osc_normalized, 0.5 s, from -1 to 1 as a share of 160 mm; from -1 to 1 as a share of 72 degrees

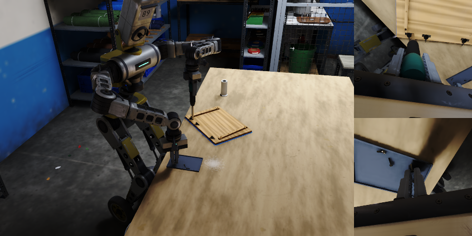R 467 -236 22, 0 0 -100, -61 -79 0, 6. L 333 117 185, 0 0 -100, 83 -56 0, 36. Base. Camera 1139 -1091 888, -52 69 -51, 81 59 -4

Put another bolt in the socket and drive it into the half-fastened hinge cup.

[0.009, 0.051, 0.014, 0.000, -0.001, 0.252, 1.00, 0.000, 0.000, 0.000, 0.000, 0.000, 0.000, 0.53, 0.000, 0.000, 0.000]
